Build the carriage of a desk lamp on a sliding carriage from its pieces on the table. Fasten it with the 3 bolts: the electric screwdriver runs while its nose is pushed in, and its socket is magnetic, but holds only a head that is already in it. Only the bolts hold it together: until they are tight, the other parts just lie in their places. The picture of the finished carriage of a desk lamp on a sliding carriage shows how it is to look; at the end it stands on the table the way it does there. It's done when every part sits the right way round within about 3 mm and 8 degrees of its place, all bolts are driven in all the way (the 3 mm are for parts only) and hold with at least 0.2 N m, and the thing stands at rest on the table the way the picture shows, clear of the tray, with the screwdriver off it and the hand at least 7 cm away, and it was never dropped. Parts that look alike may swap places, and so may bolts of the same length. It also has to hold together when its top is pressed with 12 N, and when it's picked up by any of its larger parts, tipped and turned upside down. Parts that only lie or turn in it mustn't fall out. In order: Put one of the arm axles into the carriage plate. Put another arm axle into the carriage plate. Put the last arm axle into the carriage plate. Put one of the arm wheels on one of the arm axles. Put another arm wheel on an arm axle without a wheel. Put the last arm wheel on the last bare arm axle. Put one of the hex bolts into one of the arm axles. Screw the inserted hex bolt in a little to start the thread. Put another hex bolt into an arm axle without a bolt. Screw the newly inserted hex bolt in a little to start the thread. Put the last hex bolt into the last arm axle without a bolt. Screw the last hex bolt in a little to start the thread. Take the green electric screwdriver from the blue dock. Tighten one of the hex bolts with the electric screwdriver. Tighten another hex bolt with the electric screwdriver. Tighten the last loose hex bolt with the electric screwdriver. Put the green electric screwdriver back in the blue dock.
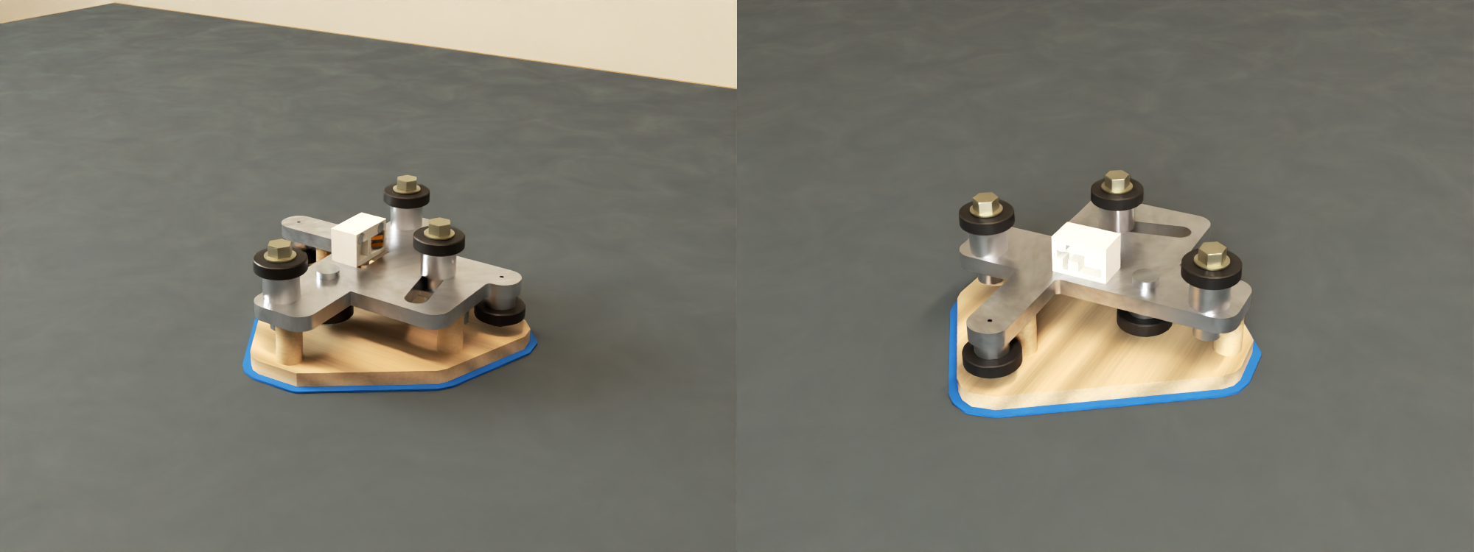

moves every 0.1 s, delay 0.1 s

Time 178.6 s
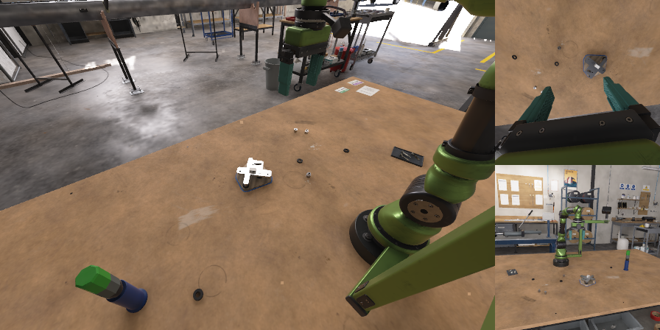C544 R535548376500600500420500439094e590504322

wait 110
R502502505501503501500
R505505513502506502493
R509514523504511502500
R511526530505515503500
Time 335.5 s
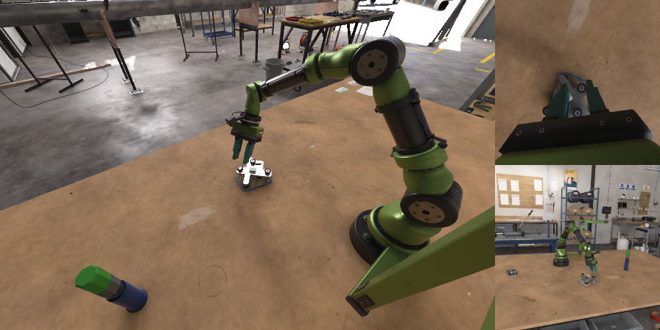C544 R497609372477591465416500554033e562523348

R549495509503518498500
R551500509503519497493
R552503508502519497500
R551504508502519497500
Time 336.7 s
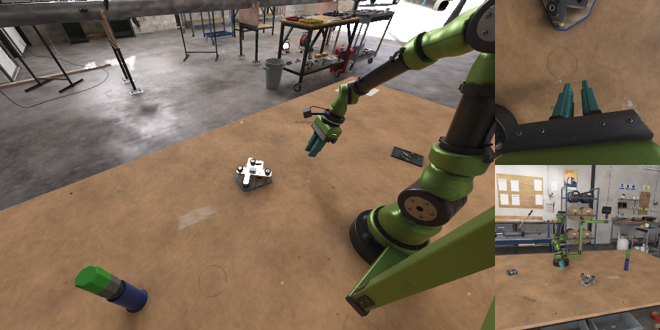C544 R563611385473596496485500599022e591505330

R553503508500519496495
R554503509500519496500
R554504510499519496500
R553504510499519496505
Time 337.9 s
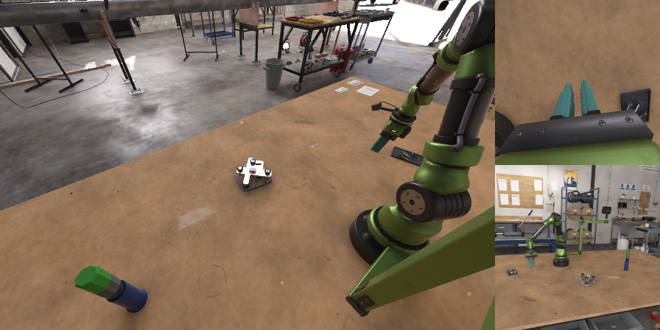C544 R631616397491599507566501575017e599509344

R553504508498519497500e516515525
R553504508498518497500
R552503508497518498500
R552503509497519498500
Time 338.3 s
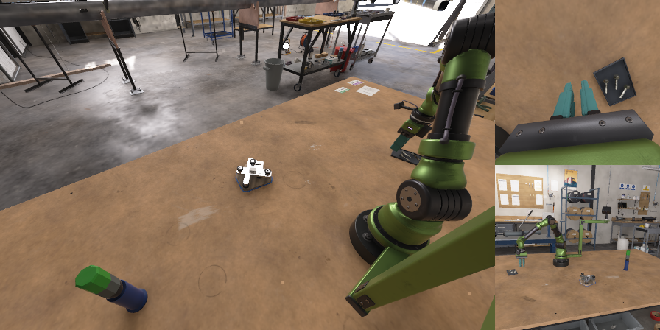C544 R651618401496600506582500557017e606516355

R552503508497518498500
R550504507498518498500
R540505505498514499500
R528506504499510499500
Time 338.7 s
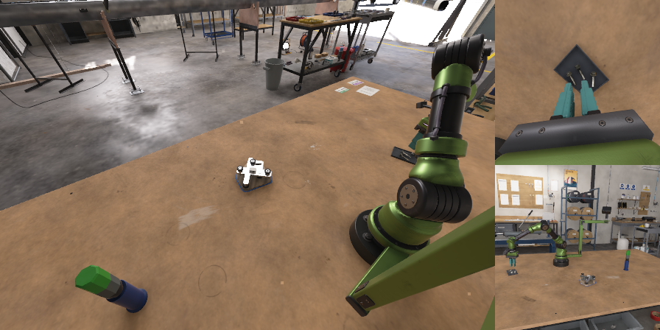C544 R676619405499600501596501529017e615527366

R515504502499505499500
R505502501500502499500
R501500500
hold
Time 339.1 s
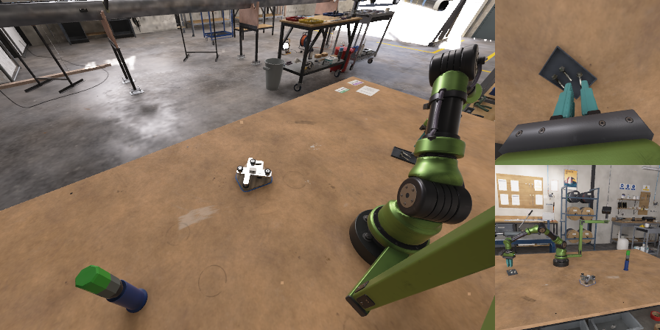C544 R681621406500600500597500522017e620532370

hold
hold
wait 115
R500504503
R501511507500501500500
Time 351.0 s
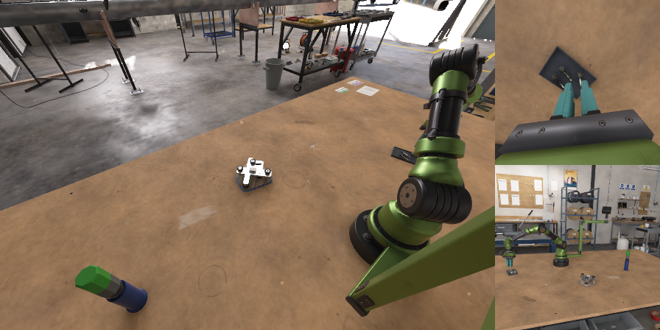C544 R681621406500600500597500523017e620532369

R502517510500502500500
R502520510500503500500
R501518507
R500513504
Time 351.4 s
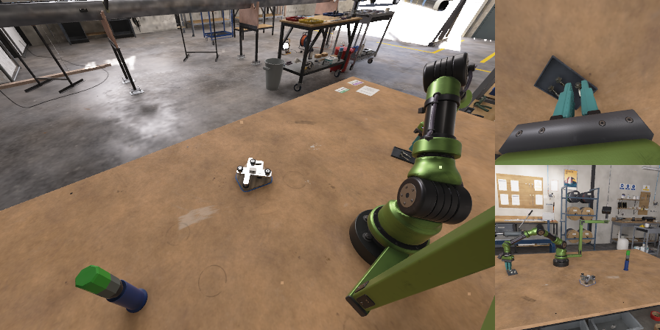C544 R682628410500600500598500519017e621537373

R500509502
R500507501
R500505500
hold
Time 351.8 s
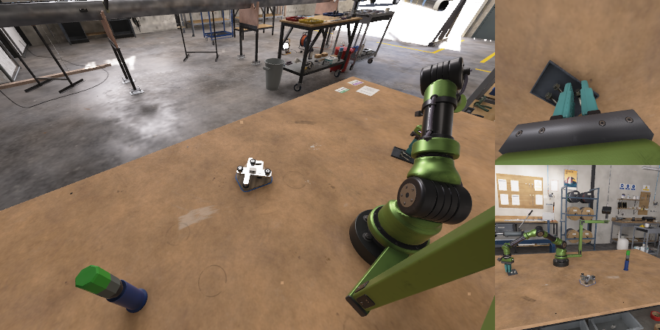C544 R682632410500600500598500519017e622540374

hold
R500500500500500500493
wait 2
R500500500500500500504
R500500500500500500504
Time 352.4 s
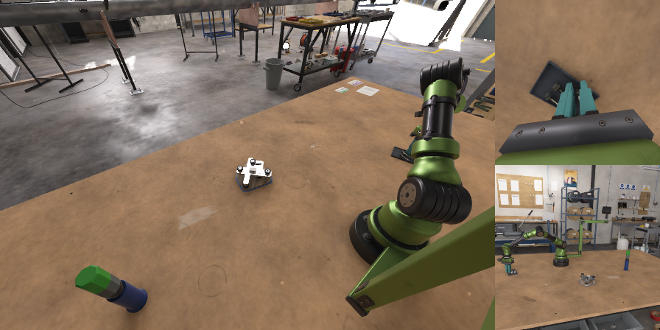C544 R682632410500600500598500519014e622540374

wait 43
R499496500
R498485499
R491476497502497501500
R476472494505492501500
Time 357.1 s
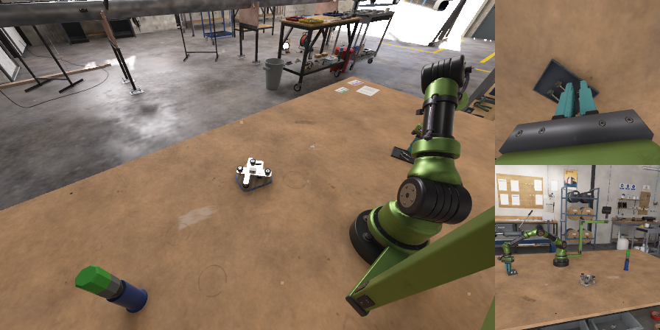C544 R681628410500600501598500520013e622538374

R461475491508488502500
R453483488509485503500
R450490486510484505500
R448492485510483505500
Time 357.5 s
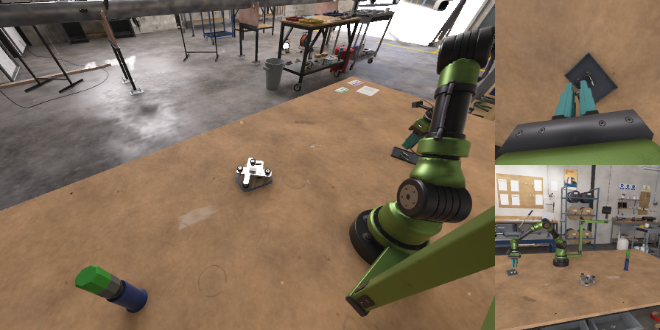C544 R665619405496599512593499538013e613523363

R448493485510483506500
R448494485509483507500
R448494484509483507500
R448494483509482508500
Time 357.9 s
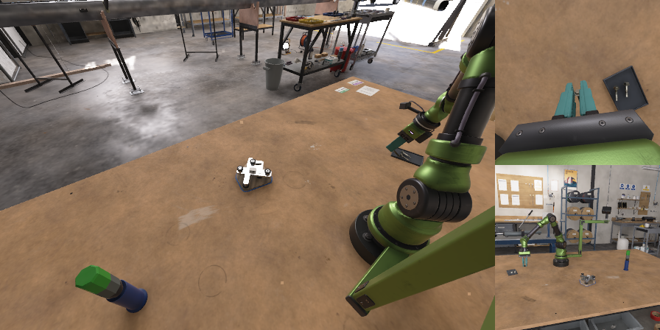C544 R642616398482595524580500560013e609511347

R447494482509482509500
R447494481508482509500
R447494481507481510500
R447494481507481511500
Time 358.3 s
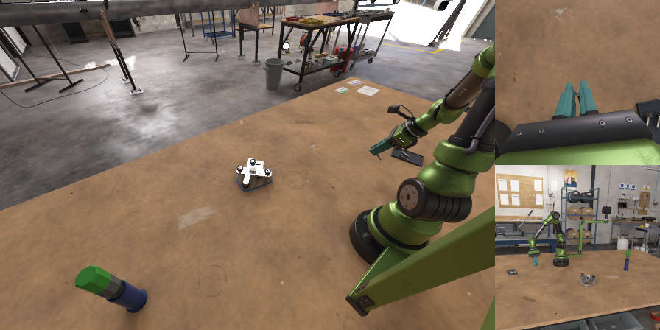C544 R620614390464589529561499579013e607506334

R446494482507481512500
R446494482506481512500
R446494481505480513500
R446495480504480513500
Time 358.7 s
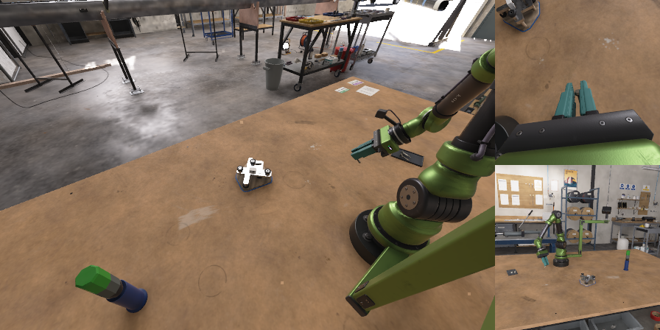C544 R597611382442578523537499593013e605504328

R446495480503480514500
R446495481502480514500
R446495482501479515500
R447495482500479515500
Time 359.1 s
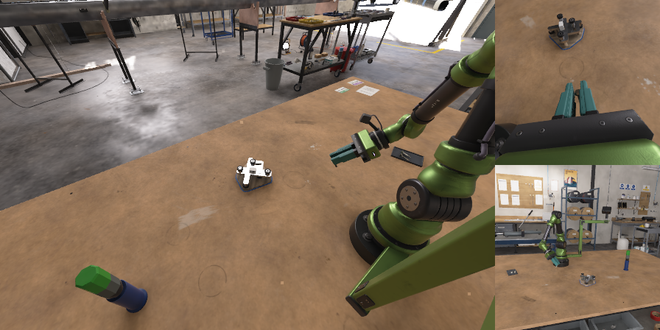C544 R573609373424564506508500600013e604505331

R448494482499479515500
R447495483498479515500
R447496484497480514500e491515533
R448496485496480514500
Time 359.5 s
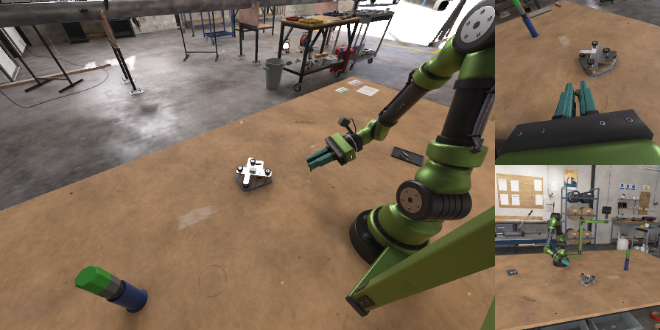C544 R551607365414546479476500597013e600509343

R454497488496482512500
R466501492496487509500
R479503496497492506500
R491502499
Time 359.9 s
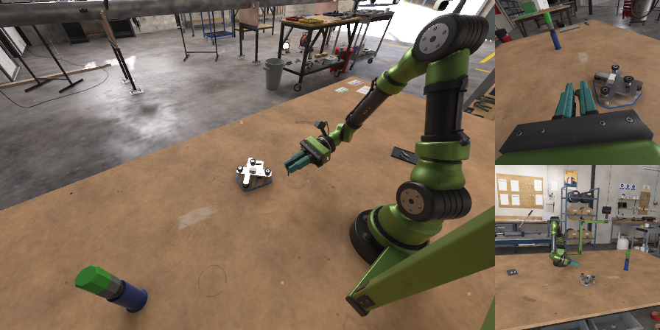C544 R534606360416531456454500589013e595516355

R498501500
hold
hold
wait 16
R496500502501500499500
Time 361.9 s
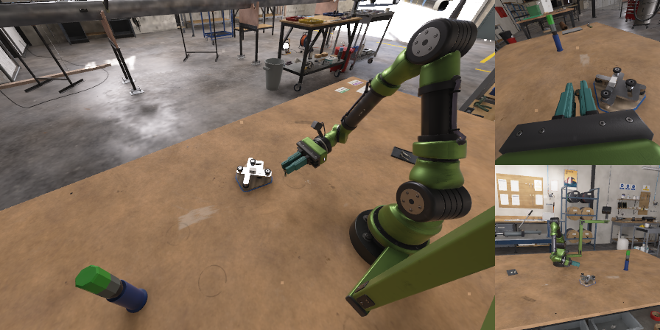C544 R532607359416530455453500588013e594518358

R488501507502500496500
R480501512503500493500
R477501514504500492500
R476501515504500492500
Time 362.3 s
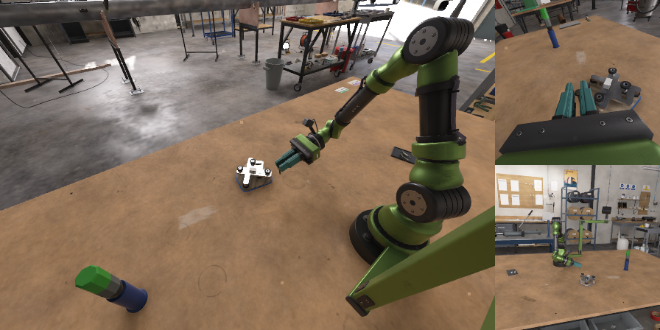C544 R526607363418537456452500588013e591517356

R476502515504500493500
R481503512504500494500
R490505507
R497506503
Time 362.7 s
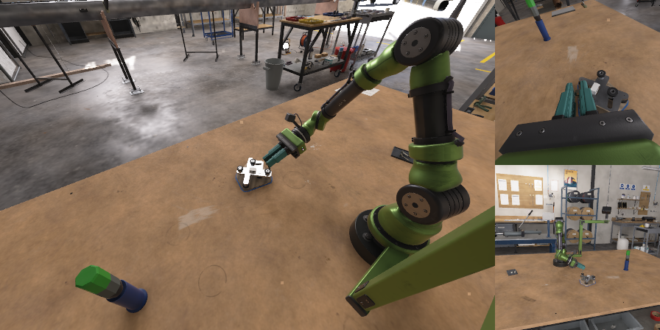C544 R517608368423547458452500588013e585517354

R500506501
R501505500
R500503500
R500502499499500501500
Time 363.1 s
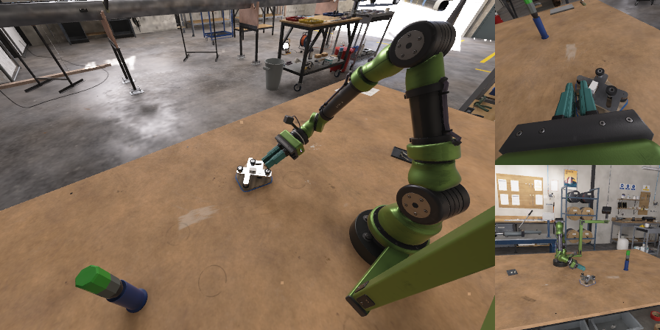C544 R517611369423547458452500588013e584518356

R500501499499500502500
R500500500499500502500
R500500500499500502500
hold
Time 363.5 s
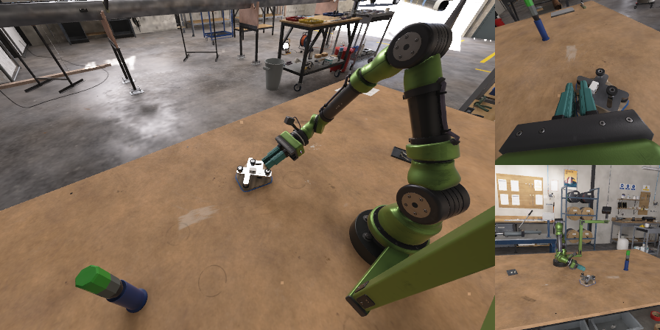C544 R517611369421545457452500588013e584519357

R500500500499500501500
R500499500499500502500
R500499500499500502500
R500499500498500503500
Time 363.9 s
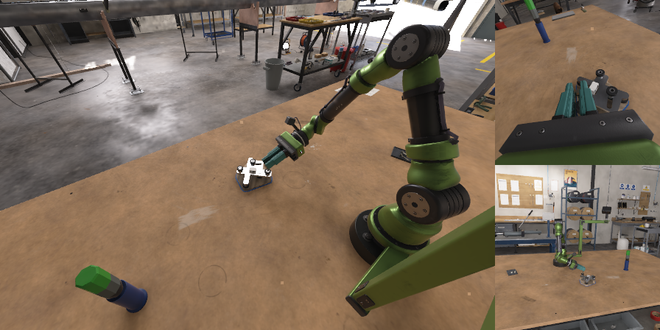C544 R517611369420542457452500588013e584520358

R502500501497500506500
R504500501495500510500
R506499503492500516500
R506499503491500517500
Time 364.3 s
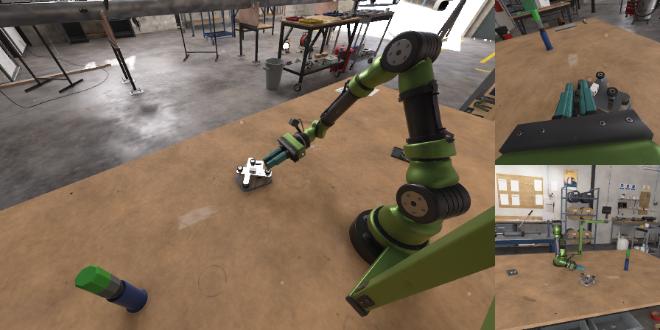C544 R518610369416530455452500588013e586523363

R505500503493500512500
R503501501497500506500
hold
hold
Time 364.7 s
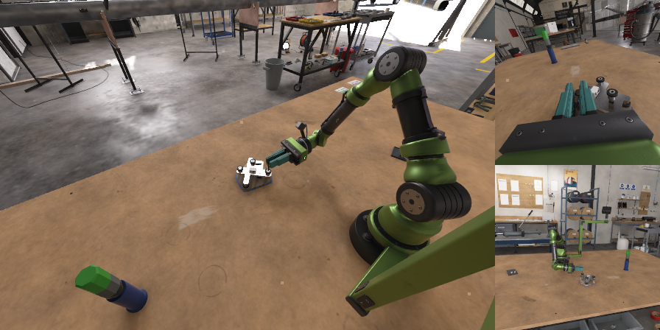C544 R520610370413513453453500588013e591532372

R500500500500500500500
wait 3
R500501500
R500505500
R501510500
R501511500
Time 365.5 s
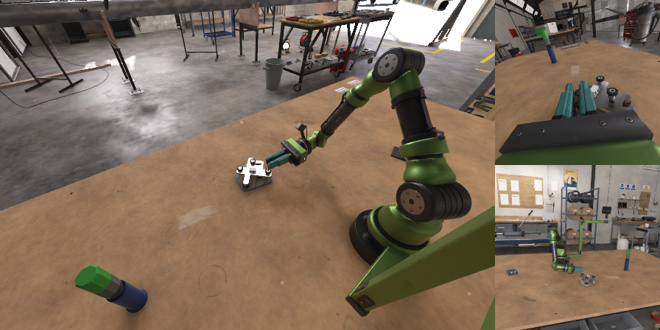C544 R520612370413513453453500588013e591533373

R500508500
R500507500
R500507500
R500505501
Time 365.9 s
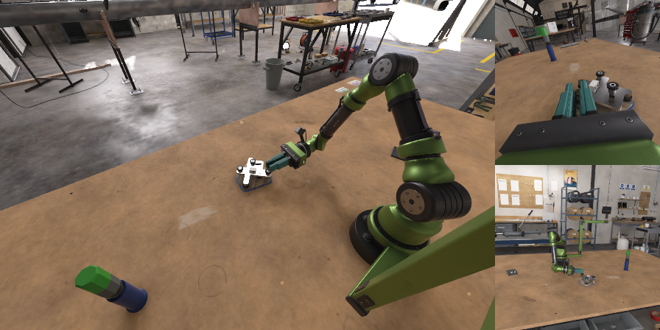C544 R520616370413513453453500588013e590536375

R501504501
hold
hold
R500502501
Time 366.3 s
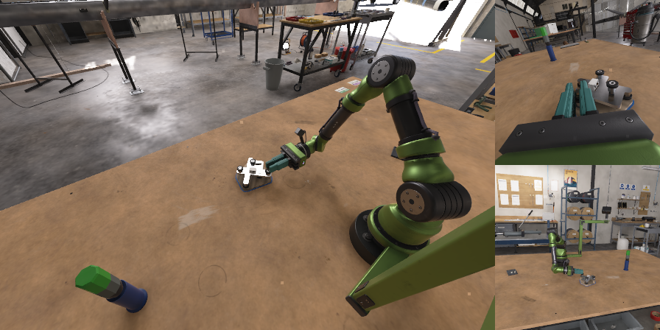C544 R520616370413512453453500588013e590537376

hold
R499502500
R499502498
R500502498
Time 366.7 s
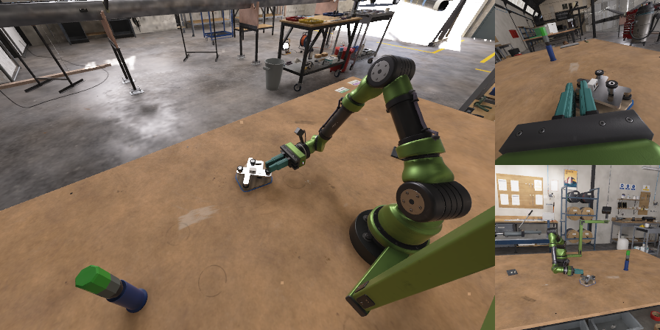C544 R520616370413512453453500588013e590537376

R501503498
R502502499
hold
R502502500
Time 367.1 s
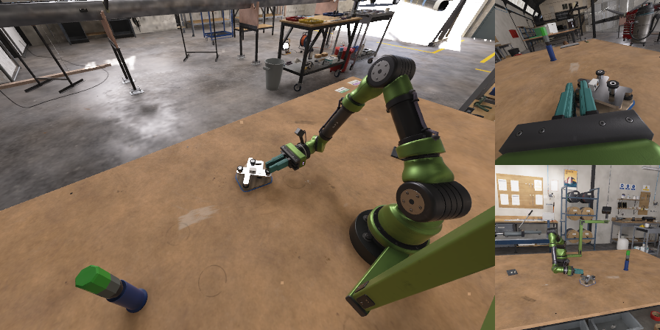C544 R520617370413512453453500588013e590537376

hold
R501502501
hold
R501501501
R501501501
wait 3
R501501501500500499514
hold
hold
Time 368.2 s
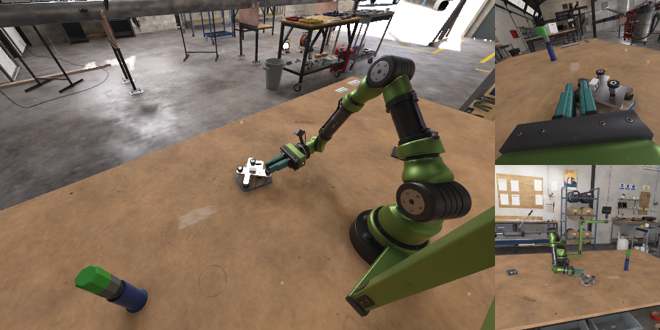C544 R520617370413512453452500588013e590537376

hold
hold
hold
hold
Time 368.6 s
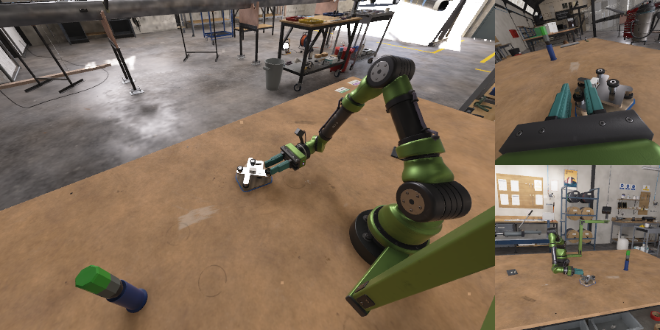C544 R520617370413513453452500588027e590538376

R500499500502500496500
R500499500506500490500
R500499500509500483500
R500500500512500476500
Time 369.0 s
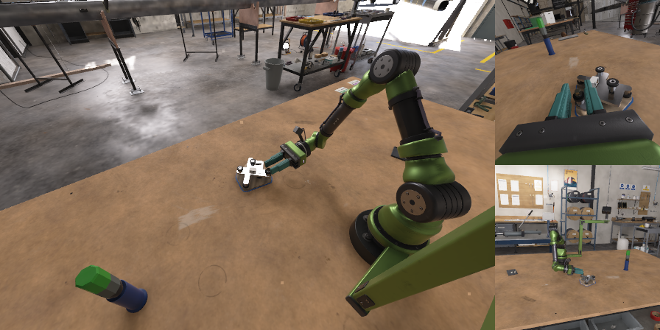C544 R520617370415524454452500588027e589533373

R500500501515500472500
R500500501515500471500
R500501501515500471500
R500502501515500471500
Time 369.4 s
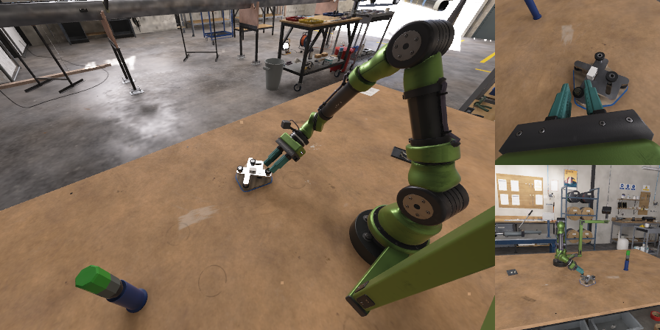C544 R520617370433565463452500588027e581518354

R501503501515500471500
R501503500515500471500
R500504500515501471500
R500504501515501472500
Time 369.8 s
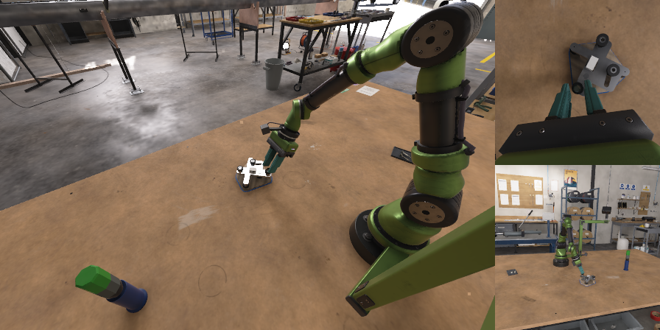C544 R521618370468593482452500588027e575511338

R501504501513501476500
R501502501510500482500
R500502500506500489500
R500501500
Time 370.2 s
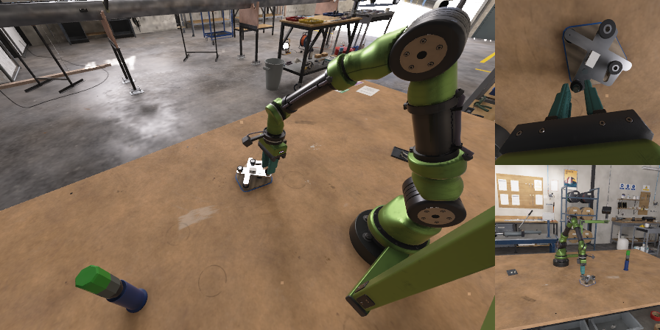C544 R521619371498600499452500588027e565513329

hold
hold
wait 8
R500500500500500500493
R500500499500491500500
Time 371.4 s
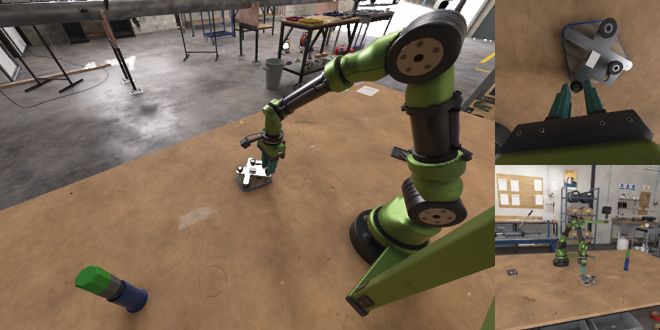C544 R521620371500600500452500588027e564513328

R500500499500479500500
R500500499500466500504
R500500500500455500495
R500500500500448500500
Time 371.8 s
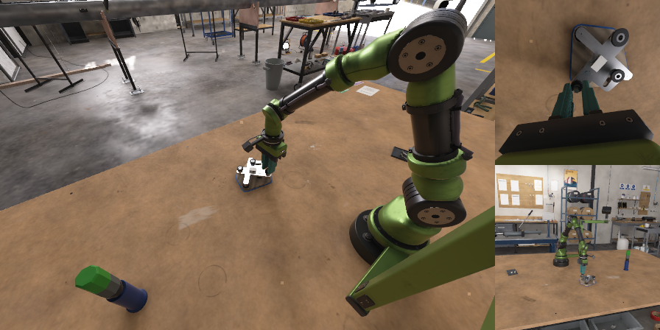C544 R521620370500600500429500570020e565513329

R500500500500446500500
R500500500500445500506
R500500500500445500515
R500500500500445500500
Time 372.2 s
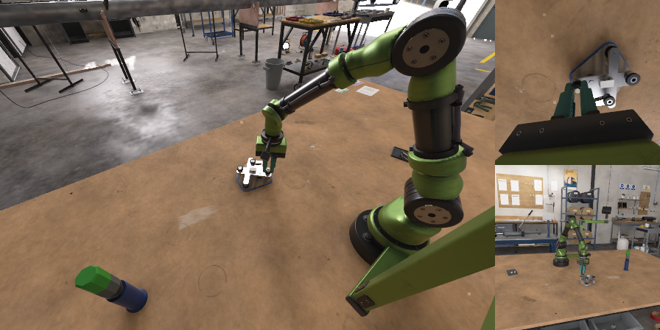C544 R521620370500600500400500499015e568513333

R500500500500445500500
R500500500500445500493
R500500500500445500493
R500500500500445500500
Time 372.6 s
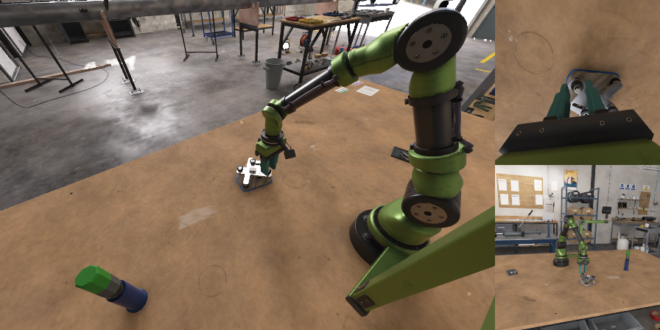C544 R521620370499600500433499426031e571513336

R500500500500445500500
R500500500500446500500
R500500500500446500493
R500500500500446500500
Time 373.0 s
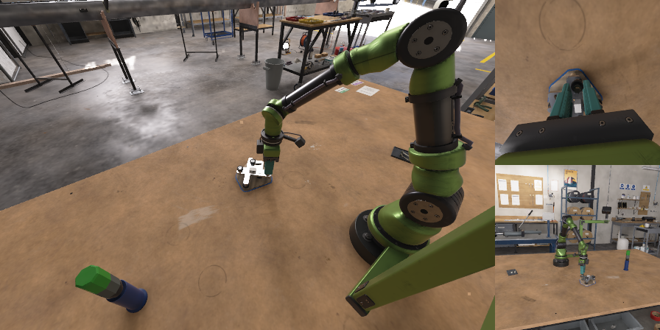C544 R521620370499600500508500400024e573513340

R500500500500447500500
R500500500500455500504
R500500500500467500500
R500500500501481500500
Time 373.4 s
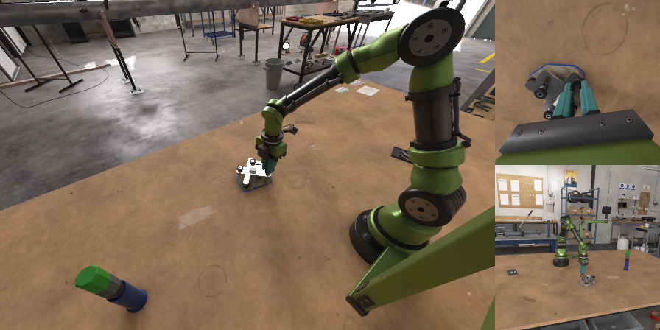C544 R521620370500600499574500432017e575514344

R500500500500492500500
hold
R500500500500501500503
hold
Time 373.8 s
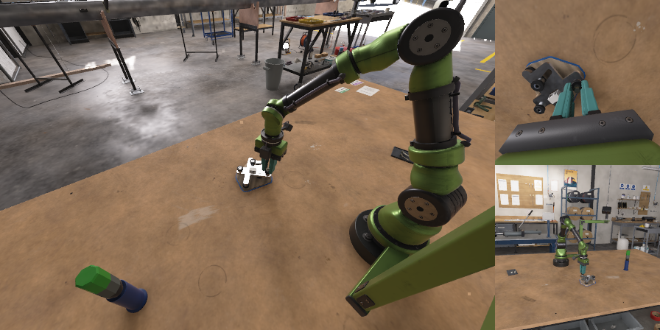C544 R521620370500600499585500447018e576514344

R500500500500500500495
hold
hold
R500500500500500500505
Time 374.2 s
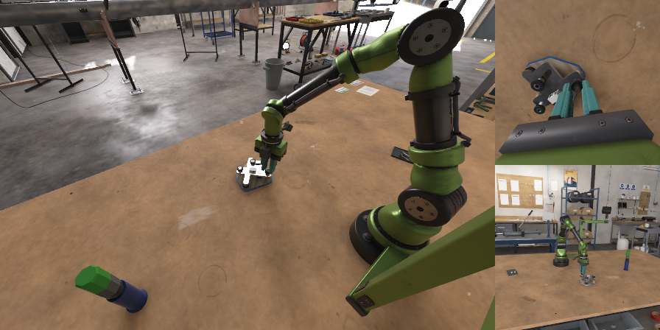C544 R521620370500600500584500446016e576514344

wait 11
R500500500500500500494
hold
R500500500500500500494
hold
R500500500500504500495
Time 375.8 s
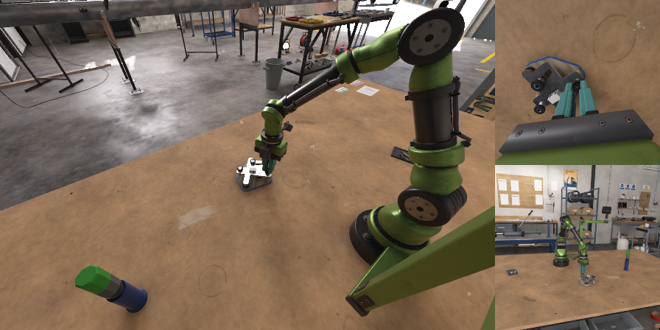C544 R521620370500600500584500446014e576514344

R500501500500515500495
R500502500500528500500
R500502500500541500500
R500502500500550500500
